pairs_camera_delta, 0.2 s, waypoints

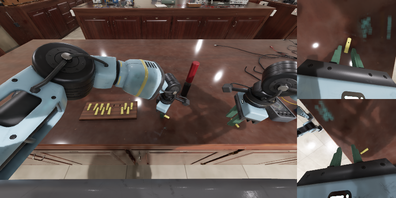R 339 83 416, 0 64 76, 34 -72 61, 30. L 83 79 554, 0 64 77, -52 65 -55, 30. Base. Head 0 50. Camera 494, 0 -64 -77

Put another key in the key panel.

R: position x=+0 y=+0 z=+0 | L: position x=+0 y=+5 z=+4 rotation rx=+0.1 ry=+0.0 rz=+0.0 | base forward=+0 left=+0 turn_left=+0.0
